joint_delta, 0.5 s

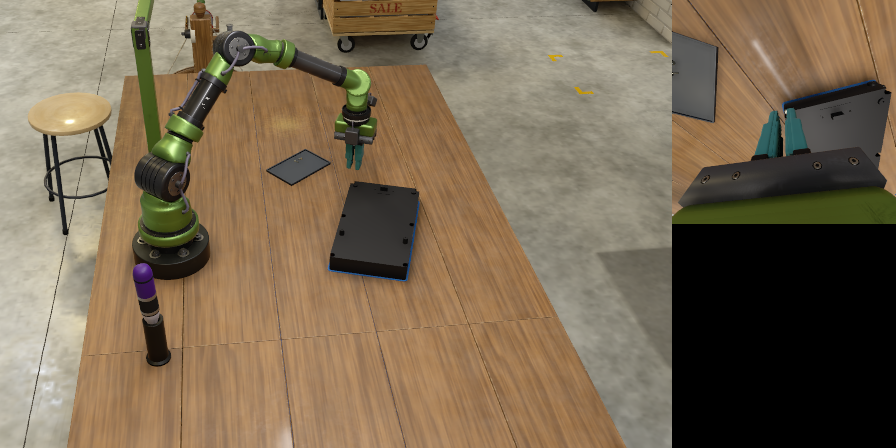R joints -47 43 -34 83 5 73 101, 448 208 848, 0 -1 -100, 92 -39 1, 11. Camera 143 -1389 1902, 13 78 -61, 99 -14 3

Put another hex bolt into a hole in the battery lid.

R521472585511438480245500
